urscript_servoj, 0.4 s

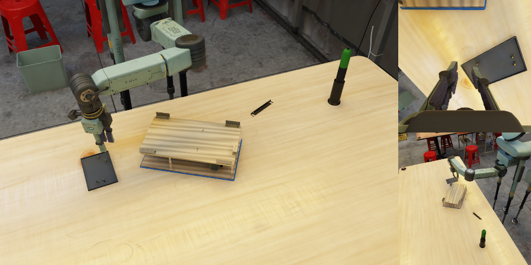R joints -13 101 89 93 74 95 39, 645 -292 825, -11 6 -99, 86 -49 -12, 30. Torso joints 571. Base. Camera 1618 -281 1713, -70 23 -68, 34 94 -3
servoj([-0.2186, 1.7575, 1.5448, 1.6238, 1.2871, 1.6631, 0.6720])
rq_move(191)
set_torso([0.571])
set_base([0.000, 0.000, 0.0000])

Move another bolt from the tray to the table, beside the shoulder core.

servoj([-0.2079, 1.7413, 1.5343, 1.6107, 1.3137, 1.6653, 0.8608])
rq_move(227)
